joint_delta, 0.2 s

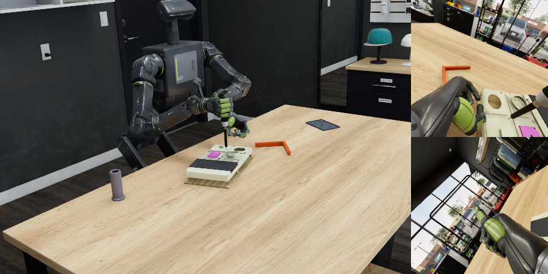R joints 23 33 -15 108 -18 -34 140, 626 -275 259, 84 54 10, 53 -84 8, 0, tips 65 95 80, 22 32 67, 5 28 63, -11 27 62, -28 39 72. L joints 63 -9 -83 71 9 -69 143, 565 -217 75, 38 -69 -62, -82 -56 11, 1, tips 17 -35 106, 18 -59 108, 6 -44 74, -10 -40 66, -22 -39 60. Torso joints 338. Base. Camera 1712 -1724 731, -62 71 -32, 76 64 -6

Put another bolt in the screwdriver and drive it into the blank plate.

R499500499500500499498500t499500500i500503495m500505495r500503495l500500498 L500500500500500500500499t500500500i500500500m500500500r500501499l501500500
